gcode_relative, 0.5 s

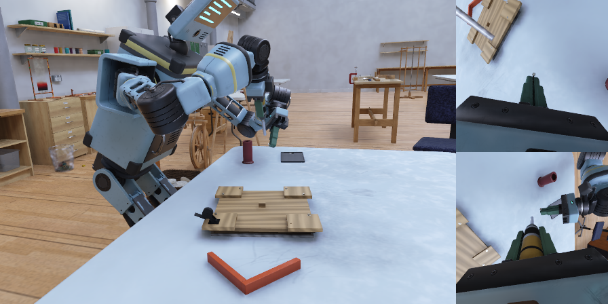R 469 -152 250, -2 54 -84, 1 84 54, 30. L 478 -5 107, -2 -64 -77, -51 66 -55, 2. Base. Camera 694 -1209 385, -30 92 -24, 95 30 -4

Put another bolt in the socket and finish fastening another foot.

T1 G91 G1 X0.0 Y0.0 Z0.0 A0.0 B0.0 C0.0 S0.5
T2 G91 G1 X-5.0 Y-38.9 Z13.4 A3.0 B31.4 C34.1 S0.0
